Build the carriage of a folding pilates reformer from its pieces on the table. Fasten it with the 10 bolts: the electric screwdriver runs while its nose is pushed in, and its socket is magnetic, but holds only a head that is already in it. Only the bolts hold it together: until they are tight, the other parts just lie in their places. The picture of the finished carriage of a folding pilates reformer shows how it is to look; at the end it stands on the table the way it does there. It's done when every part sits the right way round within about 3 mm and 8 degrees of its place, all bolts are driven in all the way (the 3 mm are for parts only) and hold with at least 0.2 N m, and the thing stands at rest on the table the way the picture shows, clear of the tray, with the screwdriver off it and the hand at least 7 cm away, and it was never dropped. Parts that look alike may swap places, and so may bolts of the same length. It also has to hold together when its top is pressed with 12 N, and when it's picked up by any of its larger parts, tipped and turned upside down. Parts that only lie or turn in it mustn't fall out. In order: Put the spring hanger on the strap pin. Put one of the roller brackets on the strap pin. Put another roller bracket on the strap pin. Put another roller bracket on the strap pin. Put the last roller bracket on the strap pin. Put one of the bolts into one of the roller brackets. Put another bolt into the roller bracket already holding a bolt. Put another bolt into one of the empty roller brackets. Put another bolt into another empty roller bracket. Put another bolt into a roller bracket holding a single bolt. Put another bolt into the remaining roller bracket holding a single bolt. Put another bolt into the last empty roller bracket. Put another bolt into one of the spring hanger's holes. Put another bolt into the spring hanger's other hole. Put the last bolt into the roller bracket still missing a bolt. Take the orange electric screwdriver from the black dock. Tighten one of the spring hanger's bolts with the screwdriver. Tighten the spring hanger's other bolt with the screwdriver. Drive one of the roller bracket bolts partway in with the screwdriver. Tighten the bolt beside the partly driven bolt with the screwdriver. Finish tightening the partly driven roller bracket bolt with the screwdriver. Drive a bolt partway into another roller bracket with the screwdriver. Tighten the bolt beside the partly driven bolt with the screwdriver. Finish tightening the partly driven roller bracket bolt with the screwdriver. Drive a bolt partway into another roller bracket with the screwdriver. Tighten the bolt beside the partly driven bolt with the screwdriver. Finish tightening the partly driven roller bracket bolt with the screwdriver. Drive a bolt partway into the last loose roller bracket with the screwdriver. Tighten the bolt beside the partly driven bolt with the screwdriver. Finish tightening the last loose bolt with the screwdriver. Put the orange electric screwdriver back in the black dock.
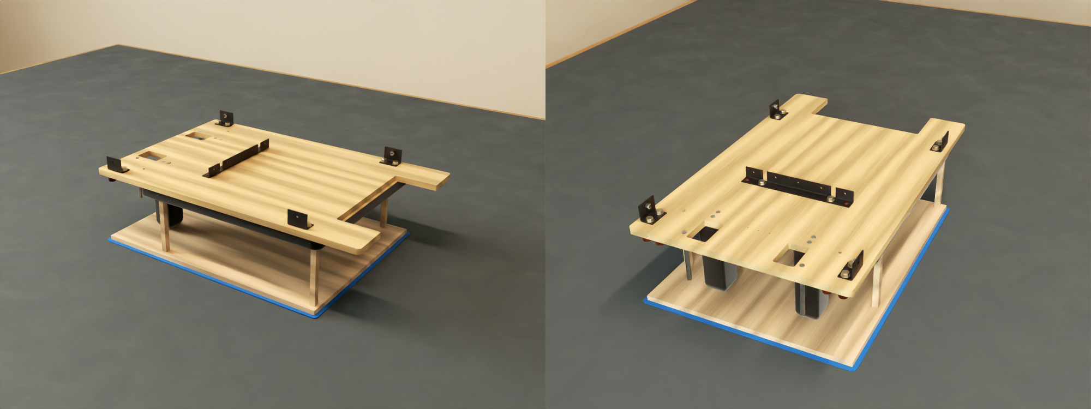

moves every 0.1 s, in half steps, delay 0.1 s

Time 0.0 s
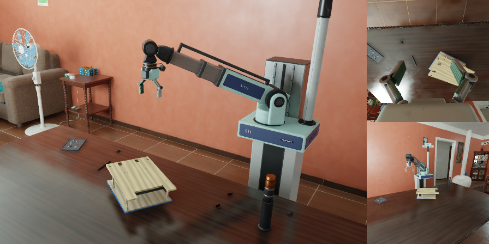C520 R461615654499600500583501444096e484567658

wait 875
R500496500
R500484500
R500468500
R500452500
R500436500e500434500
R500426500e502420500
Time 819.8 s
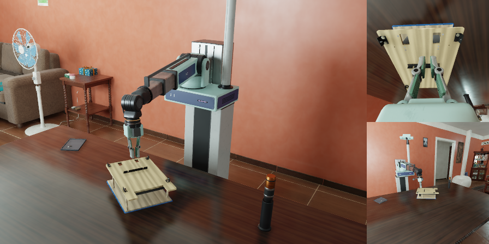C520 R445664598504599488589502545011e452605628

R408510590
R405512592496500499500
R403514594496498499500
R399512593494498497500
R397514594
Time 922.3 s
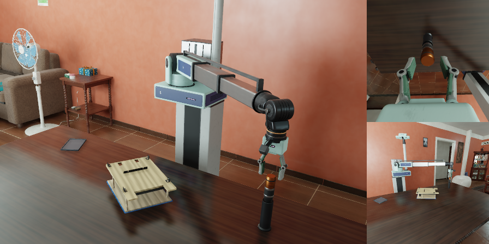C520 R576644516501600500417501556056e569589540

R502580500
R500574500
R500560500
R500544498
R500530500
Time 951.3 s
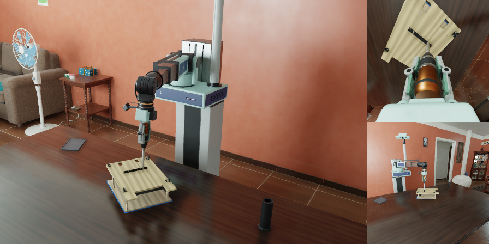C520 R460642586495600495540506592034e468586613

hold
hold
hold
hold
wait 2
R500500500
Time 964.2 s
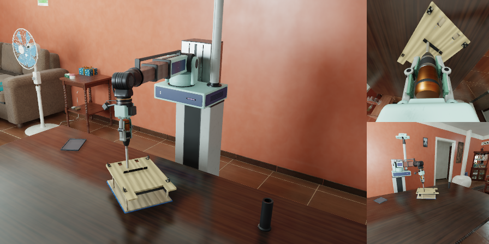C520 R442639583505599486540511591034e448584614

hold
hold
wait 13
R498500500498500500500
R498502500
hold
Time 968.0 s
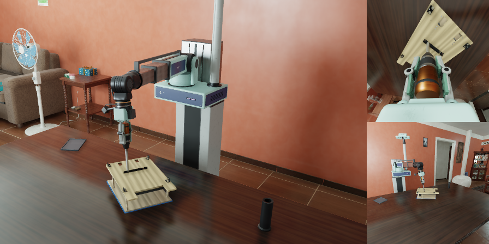C520 R441642583506599485541512591034e447587614

R502498502
hold
hold
R500500500
hold
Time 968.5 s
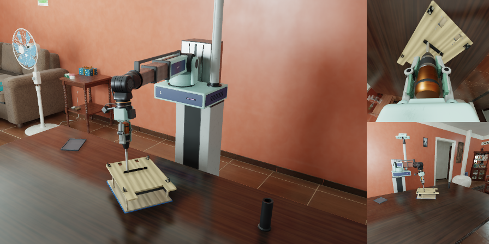C520 R441642583505599485541512591034e447586614

hold
hold
hold
hold
hold
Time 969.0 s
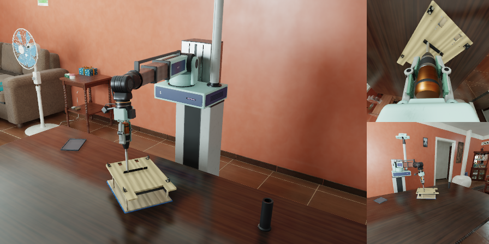C520 R441642583506599485541512591034e447586614

R503498496504500501500
R503498493508500501500
R505496485513500505500
R508496481515500505500
R508496479517500505500
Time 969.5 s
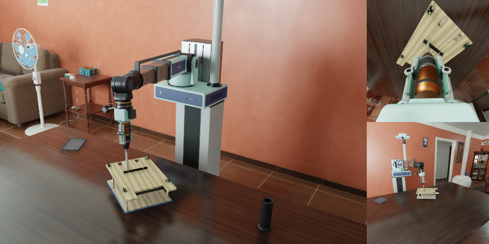C520 R442642581504599489540508591034e449586609

R508496479515500505500
R505496483513500505500
R504498489
R501498494504500501500
hold
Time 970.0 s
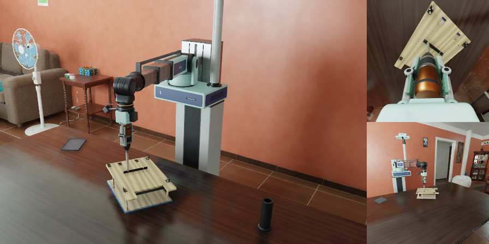C520 R443641578501600498540501592034e451585602

hold
hold
hold
hold
hold
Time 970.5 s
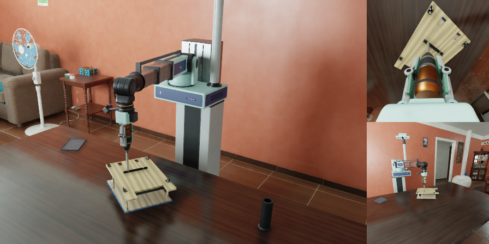C520 R443641578501600499540501592034e451585601

hold
R500500500
R500502500
R500504500
R500506500
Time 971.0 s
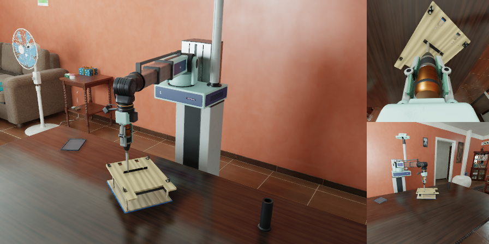C520 R443641578500600499540501592034e451585601

R500508500
hold
hold
R500506500
hold
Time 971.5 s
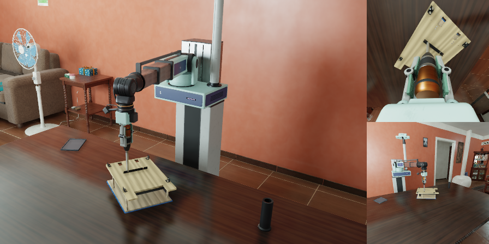C520 R443642578500600499540501592034e451586601

R500508500
hold
hold
hold
R500508500
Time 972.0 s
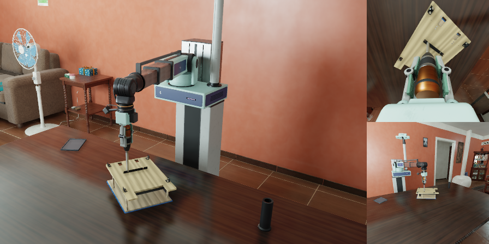C520 R443642578500600498540501592034e451586601

hold
hold
R500508500
hold
R500508500
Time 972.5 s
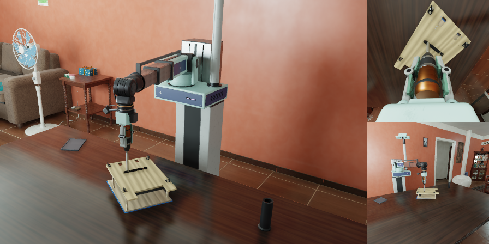C520 R443642578500600498540501592034e451586601

hold
R500508500
hold
R500510500
hold
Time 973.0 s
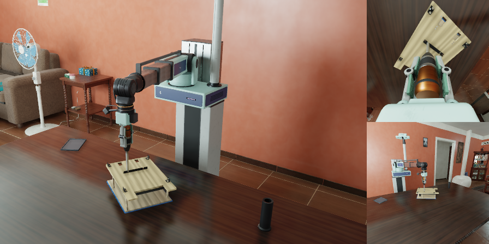C520 R443642578500600498540501592034e451586602

hold
hold
hold
R500510500
hold
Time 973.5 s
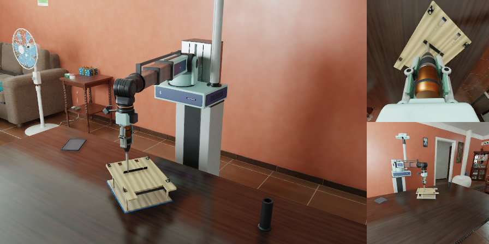C520 R443643578500600498540501592034e451587602

hold
hold
hold
hold
hold
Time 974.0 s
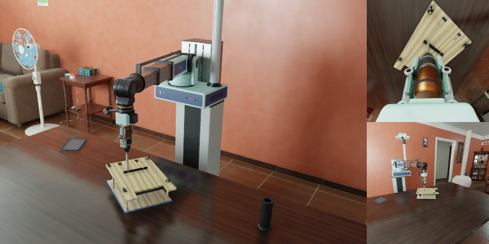C520 R443643578500600498540501592034e451587602

hold
R500504500
R500500500
R500496500
R500496500
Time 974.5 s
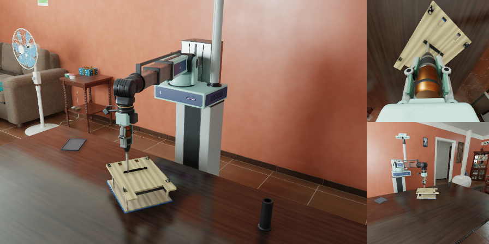C520 R443642578500600498540501592034e451586601

hold
hold
hold
hold
hold
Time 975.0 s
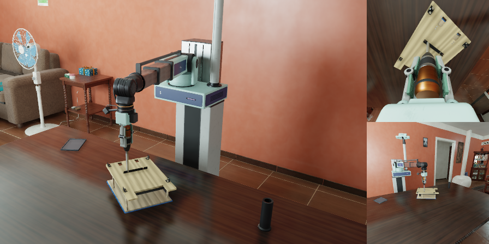C520 R443642578500600499540501592034e451586602

hold
hold
hold
hold
hold
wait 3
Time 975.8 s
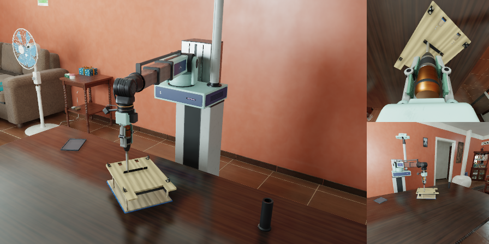C520 R443642578500600499540501592034e451586602

hold
hold
hold
hold
hold
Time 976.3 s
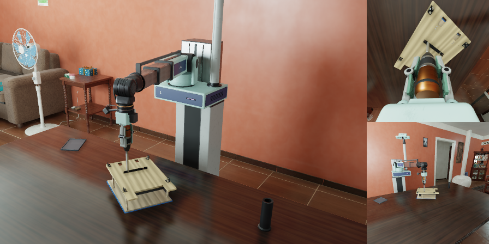C520 R443642578500600499540501592034e451586602

hold
hold
hold
hold
hold
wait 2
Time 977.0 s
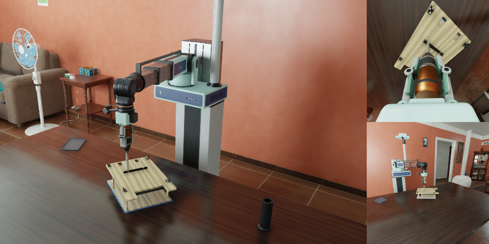C520 R443642578500600499540501592034e451586602

hold
hold
hold
hold
hold
hold
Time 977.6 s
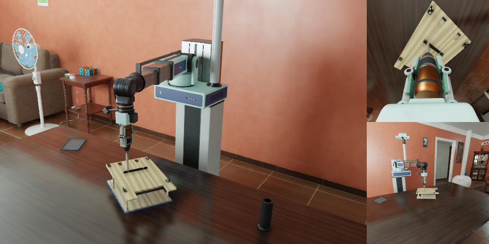C520 R443642578500600499540501592034e451586602

hold
hold
hold
hold
hold
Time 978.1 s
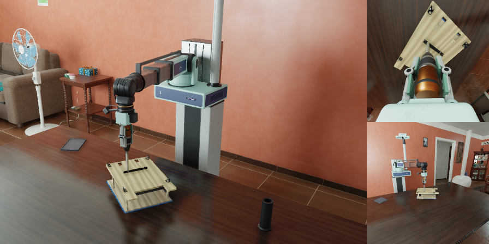C520 R443642578500600499540501592034e451586602

hold
hold
hold
hold
hold
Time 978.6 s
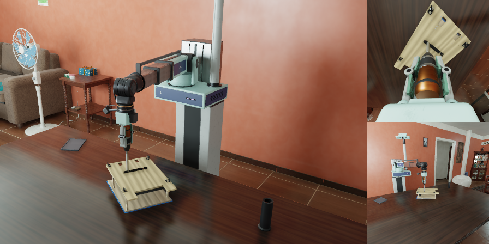C520 R443642578500600499540501592034e451586602

hold
hold
hold
hold
hold
hold
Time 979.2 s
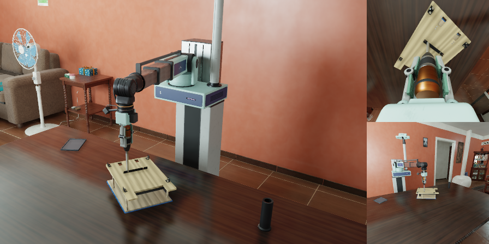C520 R443642578500600499540501592034e451586602

hold
hold
hold
hold
hold
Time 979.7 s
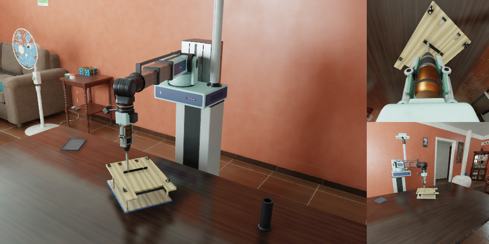C520 R443642578500600499540501592034e451586602

hold
hold
hold
hold
hold
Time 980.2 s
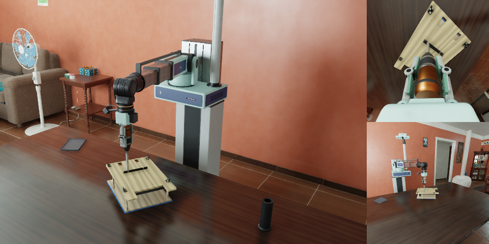C520 R443642578500600499540501592034e451586602

hold
hold
hold
hold
hold
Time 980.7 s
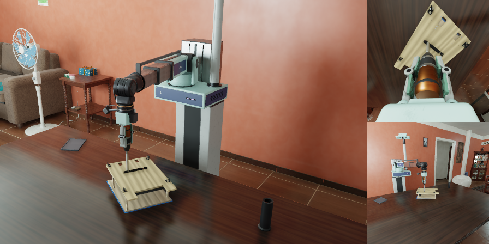C520 R443642578500600499540501592034e451586602

hold
hold
hold
hold
hold
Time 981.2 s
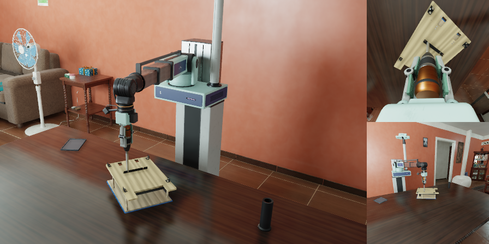C520 R443642578500600499540501592034e451586602

hold
hold
hold
hold
hold
hold
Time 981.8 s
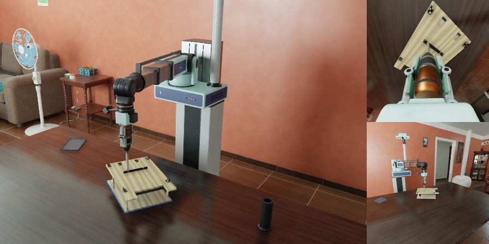C520 R443642578500600499540501592034e451586602

hold
hold
hold
R500496500
R502490500500498500500
R502482502
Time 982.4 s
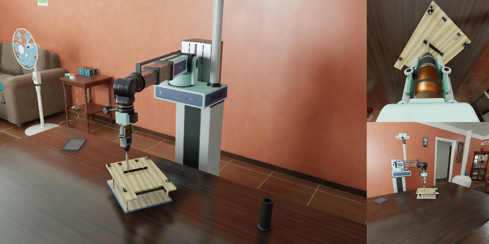C520 R443642578501600499540501592034e451586602

R506472509502490500500
R514464521502482500500
R526460535502468500500
R539460552502454500500
R550462569504440501500
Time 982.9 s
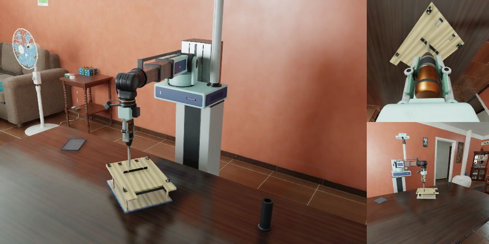C520 R445636581500600500529500596034e452582604

R558466580504434501500
R559474585504432499500
R557480584504432499500
R552486579504436499500
R545490572504442499500
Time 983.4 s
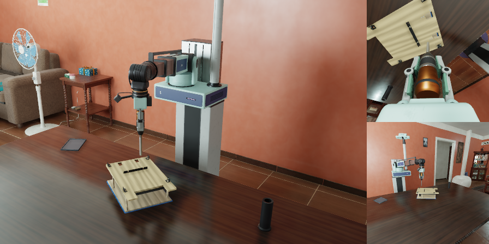C520 R457631599500600502480498598034e464576621

R536496558504452499500
R527500542504462501500
R518502526502474500500
hold
hold
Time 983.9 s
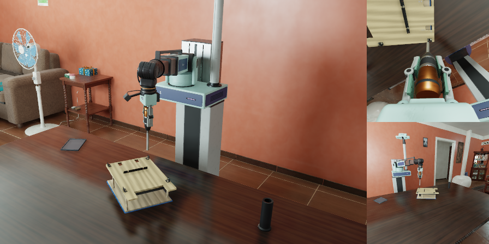C520 R462631607499600504456496590034e469576628

hold
hold
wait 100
R497500495505500497500
R492502490509500494500
R481504482516500491500
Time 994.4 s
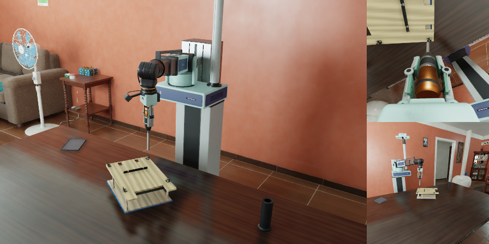C520 R462631607500600506455495589034e469577627

R474506475523502488500
R471506470525502484500
R471506470525502484500
R474504475521502488500
R481502482516500491500
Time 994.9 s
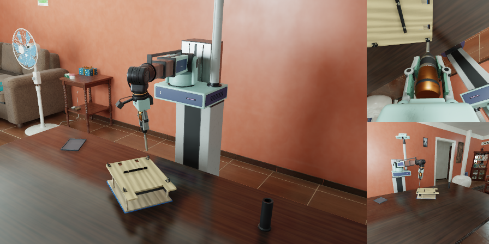C520 R457632602509598520455486588034e461578615

hold
R494500497
hold
hold
hold
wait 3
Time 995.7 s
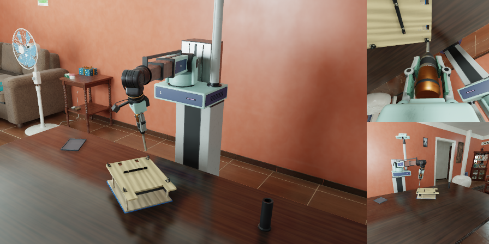C520 R456633600512596526454482587034e457580609

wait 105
R500502500
R504510503500500502500
R505522507497500504500
R508532512497498506500
R508536514495498505500
R506532511
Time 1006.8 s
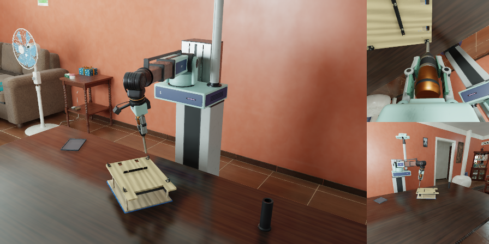C520 R457637602509597524454482587034e459584611

R504526509
R501518506
R501510504
R500504502
hold
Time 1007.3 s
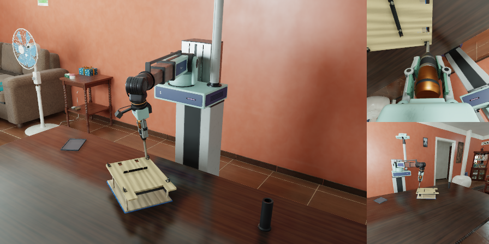C520 R457641603509597523454483587034e460587613

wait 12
R500498502
R499498504498500500500
hold
hold
hold
